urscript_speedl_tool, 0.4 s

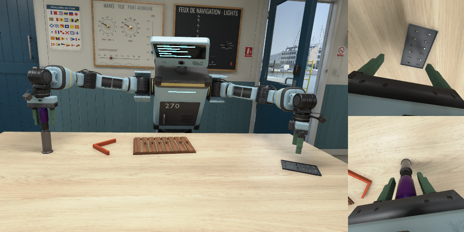R -583 289 985, 0 100 1, -100 0 -9, 58. L 572 347 948, 1 100 0, -37 0 -93, 110. Base. Camera 1194, 1 23 97, 100 -4 0

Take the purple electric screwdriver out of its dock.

speedl(in_tool([0.000, 0.000, 0.002, 0.00, 0.00, 0.00]), a=5) # right
rq_move(208) # right
speedl(in_tool([0.000, 0.000, 0.000, 0.00, 0.00, 0.00]), a=5) # left
rq_move(0) # left
set_base([0.000, 0.000, 0.000])
